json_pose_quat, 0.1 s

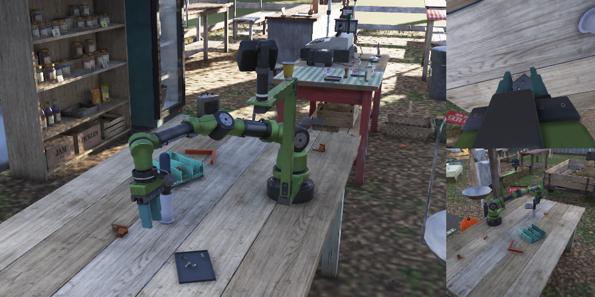R 282 524 97, -11 1 -99, -8 -100 0, 40. Camera -346 1702 771, 32 -89 -33, -94 -34 1
{"arm": {"position": [0.282, 0.524, 0.097], "rotation": [0.001, -0.998, 0.041, 0.055], "gripper": 0.040}}

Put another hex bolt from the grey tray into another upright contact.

{"arm": {"position": [0.234, 0.545, 0.091], "rotation": [0.000, -0.998, 0.028, 0.065]}}
